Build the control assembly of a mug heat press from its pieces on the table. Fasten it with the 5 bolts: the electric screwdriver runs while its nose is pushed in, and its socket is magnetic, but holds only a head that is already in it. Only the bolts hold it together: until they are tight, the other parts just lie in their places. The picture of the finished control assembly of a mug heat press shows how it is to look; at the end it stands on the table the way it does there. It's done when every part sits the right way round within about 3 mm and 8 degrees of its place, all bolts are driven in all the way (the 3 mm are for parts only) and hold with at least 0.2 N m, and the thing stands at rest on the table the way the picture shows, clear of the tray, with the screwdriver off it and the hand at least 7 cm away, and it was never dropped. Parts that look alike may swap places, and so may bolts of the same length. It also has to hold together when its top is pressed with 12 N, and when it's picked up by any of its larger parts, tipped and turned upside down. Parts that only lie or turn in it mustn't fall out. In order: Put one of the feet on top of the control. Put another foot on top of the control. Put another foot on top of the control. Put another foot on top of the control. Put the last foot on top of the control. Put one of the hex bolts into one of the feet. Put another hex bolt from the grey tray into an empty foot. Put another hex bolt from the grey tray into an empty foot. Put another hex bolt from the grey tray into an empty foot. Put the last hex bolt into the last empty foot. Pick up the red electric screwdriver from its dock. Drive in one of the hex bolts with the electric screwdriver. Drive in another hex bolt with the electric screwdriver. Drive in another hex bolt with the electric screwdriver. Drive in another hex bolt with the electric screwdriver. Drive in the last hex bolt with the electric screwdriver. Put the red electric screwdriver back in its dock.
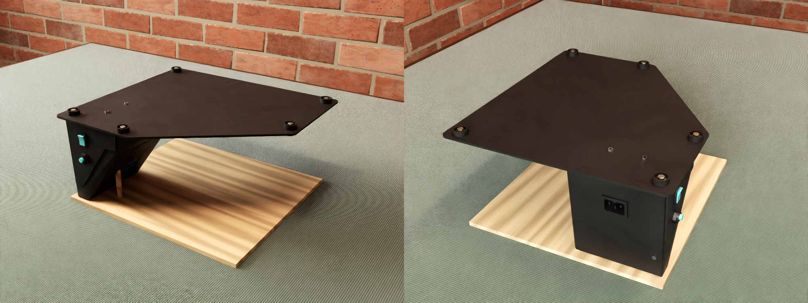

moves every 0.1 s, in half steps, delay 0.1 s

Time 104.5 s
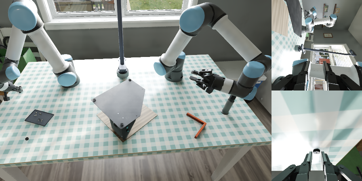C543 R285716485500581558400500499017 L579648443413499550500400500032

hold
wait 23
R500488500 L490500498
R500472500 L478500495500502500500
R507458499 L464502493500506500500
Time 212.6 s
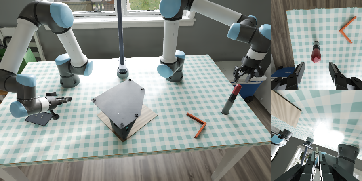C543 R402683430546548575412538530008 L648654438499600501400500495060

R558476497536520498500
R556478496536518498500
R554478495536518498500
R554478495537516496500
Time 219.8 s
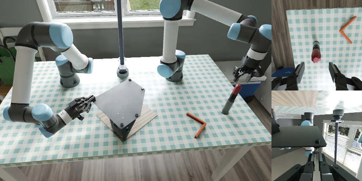C543 R436678428569489571428502570008 L648654438499600501400499495060

hold
R500502500
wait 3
R500502500
hold
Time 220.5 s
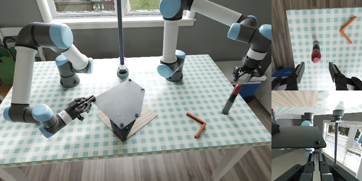C543 R436679428569489571428502570008 L648654438499600501400499495060

hold
R500502500
hold
hold
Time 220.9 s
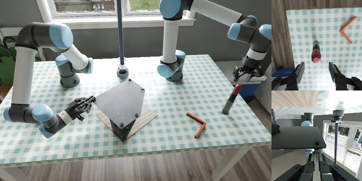C543 R436679428569489571428502570008 L648654438499600501400499495060

hold
R500502500
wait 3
R500502500
hold
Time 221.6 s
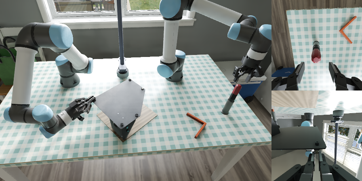C543 R436680428569489571428502570008 L648654438499600501400499495060

hold
hold
R500502500
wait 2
R500500500497500501500
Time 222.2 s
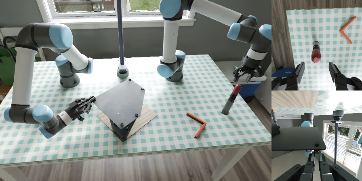C543 R436680428569489571428502570008 L648654438499600501400499495060

R499502502
hold
hold
R500500500
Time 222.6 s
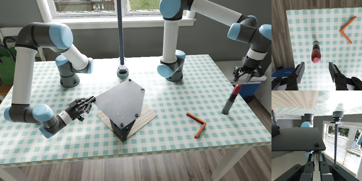C543 R435681429569490572428503570008 L648654438499600501400499495060

R500502500
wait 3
R500502500
hold
hold
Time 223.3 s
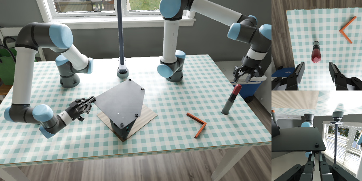C543 R435681429569490572428503570008 L648654438499600501400499495060

hold
R500502500
hold
hold
hold
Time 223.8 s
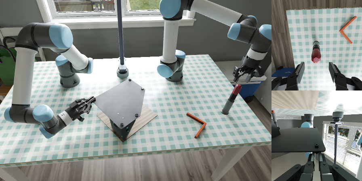C543 R435681429569490572428503570008 L648654438499600501400499495060

R500502500
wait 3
R500502500
hold
hold
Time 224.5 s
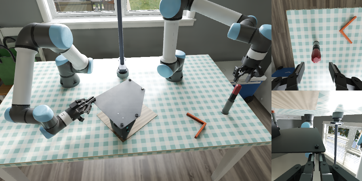C543 R435682429569490572428503570008 L648654438499600501400499495060

R500502500
hold
hold
hold
hold
hold
hold
hold
hold
R500504500
hold
R500502500
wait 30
R500502500500500500516
hold
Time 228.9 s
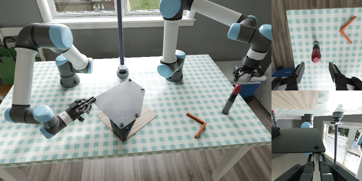C543 R435682429569490572428503570008 L648654438499600501400499495060

hold
hold
hold
R500486500
R498470499497500501500
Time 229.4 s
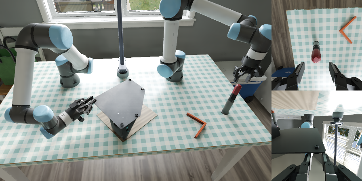C543 R435682429569490572428502570024 L648654438499600501400499495060

R483472499489500506500
R460488502478500510503
R444504504472500514503
R439516504469500515493
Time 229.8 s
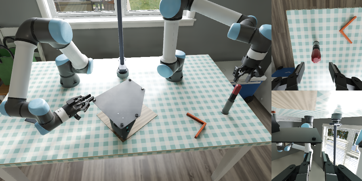C543 R431677429569499572428506569028 L648654438499600501400499495060

R437520503467498516500
R438522502466496518496
R438524502466496518500
R438524502466496518500
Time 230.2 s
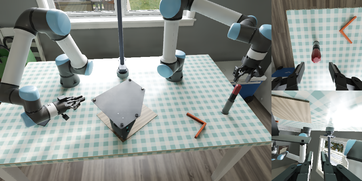C543 R418682429568524570427513567020 L648654438499600501400499495060

R440524502466494518500
R443522501466492518500
R441522501465492520503
R439522500465492520496
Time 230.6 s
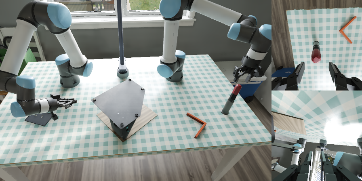C543 R404687430561548563423520560020 L648654438499600501400499495060

R438524502468492519500
R440524502470492520493
R438524502467490521500
R437522499469490521500
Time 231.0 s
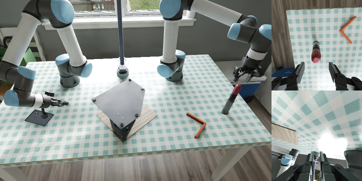C543 R391692430551569552417523551015 L648654438499600501400499495060

R436522501469488521500
R438522502468488523500
R440522502470488524500
R438522502471488522503
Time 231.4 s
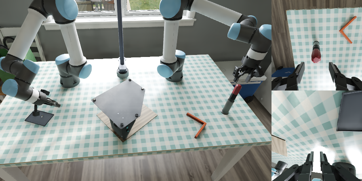C543 R377697430536586537410520539015 L648654438499600501400499495060

R439522500471488522503
R439520500472488525503
R436522501474488526496
R434526502474488526500
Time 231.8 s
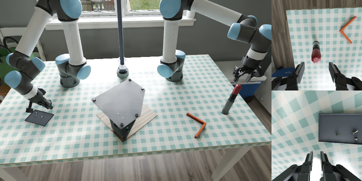C543 R363702430519596520405513528019 L648654438499600501400499495060

R445532500475490522500
R456534501480490520500
R476534500487494514500
R491532500
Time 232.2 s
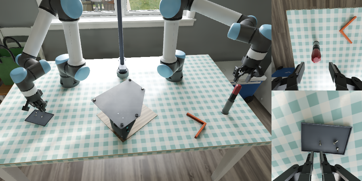C543 R351708430503600504402502519014 L648654438499600501400499495060

R500524500
R500516500
hold
hold
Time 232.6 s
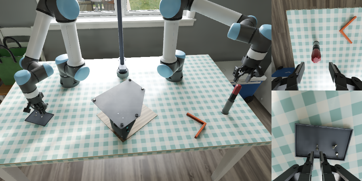C543 R350713430500600501402500519014 L648654438499600501400499495060

hold
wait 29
R500502500
R500504500
R500506500
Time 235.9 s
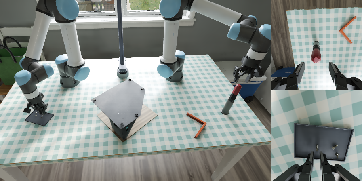C543 R350714430500600501402500518014 L648654438499600501400499495060

R498506499
R498504499
R500504500
R502506501
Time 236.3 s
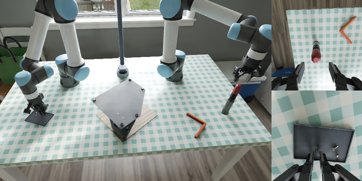C543 R350715430500600501402499518014 L648654438499600501400499495060

R500506500
R500506500
R500504500
R500504500
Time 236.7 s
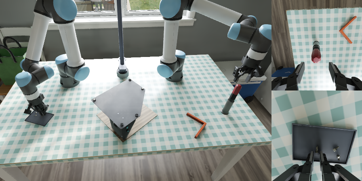C543 R350716430500600501402500518014 L648654438499600501400499495060

R500504500
R500506500
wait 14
R500502500
R498498499
R498500499
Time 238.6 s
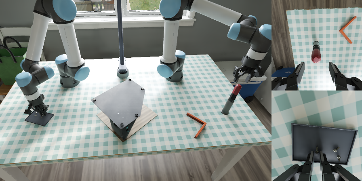C543 R350717430500600501402500518014 L648654438499600501400499495060

hold
R500504500
hold
R500504500
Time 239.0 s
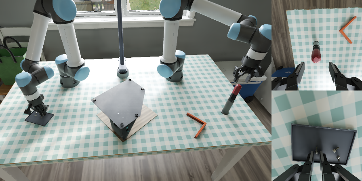C543 R349717430500600501402500518014 L648654438499600501400499495060

hold
hold
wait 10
R500502500500500500493
hold
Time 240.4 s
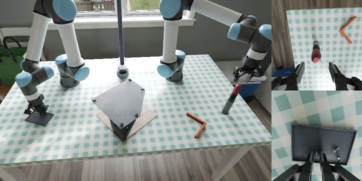C543 R349717430500600501402500518014 L648654438499600501400499495060

hold
hold
hold
R500504500500500500497
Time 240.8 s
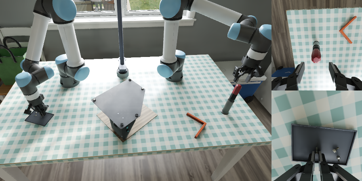C543 R349717430500600501402500518008 L648654438499600501400499495060

R500504500500500500505
hold
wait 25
R502502501
R502488501
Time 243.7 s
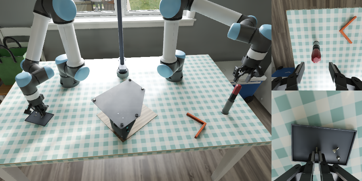C543 R349717430500600500402500518008 L648654438499600501400499495060

R502470501502498501500
R507452503
R519448506503496503500
R541448511504488511500
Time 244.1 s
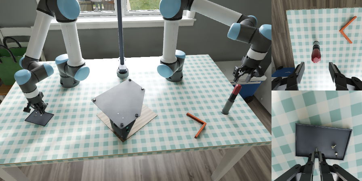C543 R350711430499600501402499518008 L648654438499600501400499495060

R565452522506482516500
R579458528507476518500
R587462531510474522500
R587466531512474523500
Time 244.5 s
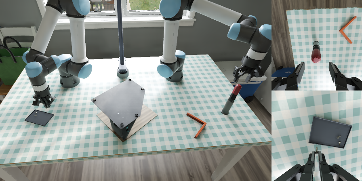C543 R363700434487599503401487504008 L648654438499600501400499495060

R587466531513474521500
R587468531515474520500
R587470531517474521500
R587470531517474521500
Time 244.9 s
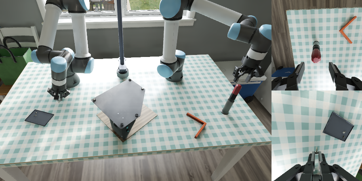C543 R382692441469595508406471483008 L648654438499600501400499495060

R585472530520474520500
R586474528522476520500
R586474528522478520500
R588476529523478518500
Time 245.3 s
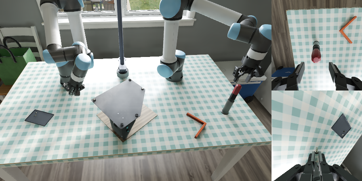C543 R401686447452587511417460461008 L648654438500600501400500495060

R588478529524478519500
R588480529526480520500
R589480530526480520500
R589480530527482518500
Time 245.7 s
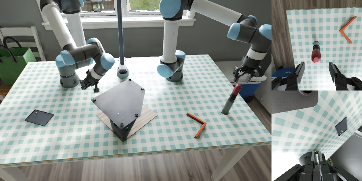C543 R420680454437576515433456440008 L648654438500600501400500495060

R591480531527484518500
R591482531529484519500
R589482530531484520500
R589484530531486520500
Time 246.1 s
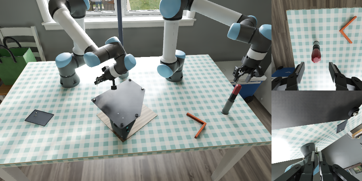C543 R440675460425564518449461423008 L648654438500600501400500495060

R589488530531486520500
R589490530531488520500
R591490531532490521500
R593492532532490521500
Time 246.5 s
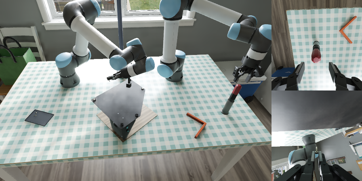C543 R460671467415548520463473411008 L648654438500600501400500495060

R591494531532490521500
R589494530531494520500
R584498528529496519500
R567512522522498514500
